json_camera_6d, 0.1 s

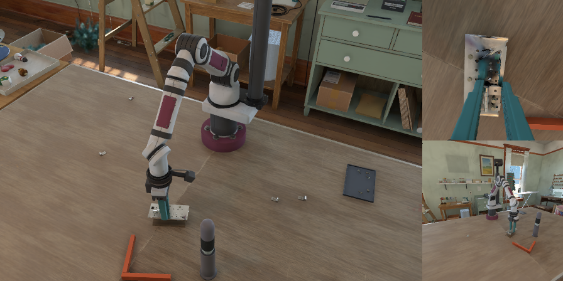R -136 211 1115, 1 75 66, -8 66 -75, 23. Camera 1718, -1 -75 -67
{"arm": {"position": [-0.136, 0.211, 1.115], "rotation": [0.997, 0.047, -0.068, -0.082, 0.660, -0.747], "gripper": 0.023}}

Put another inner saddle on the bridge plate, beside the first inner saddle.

{"arm": {"position": [-0.136, 0.213, 1.118], "rotation": [0.997, 0.047, -0.068, -0.082, 0.660, -0.747], "gripper": 0.015}}
